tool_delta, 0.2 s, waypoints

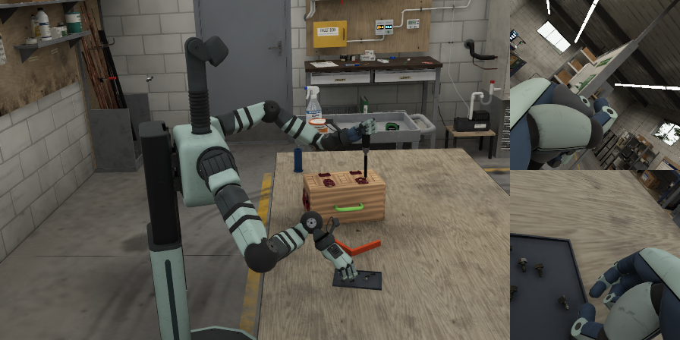R 244 862 1364, 25 96 15, 53 0 -85, 3, tips 15 28 90, 15 51 92, 5 36 62, -8 34 55. L 403 503 1773, 36 -30 -89, -87 24 -43, 0, tips 33 -53 86, 17 -30 65, 5 -27 62, -7 -25 56. Base. Camera 892, -2 34 94, 100 5 0

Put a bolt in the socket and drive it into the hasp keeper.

R498500504500500501500t500500500i500500500m500500500r500500500 L501500500500500500500t496490494i501494477m500489483r501488486 B500500500
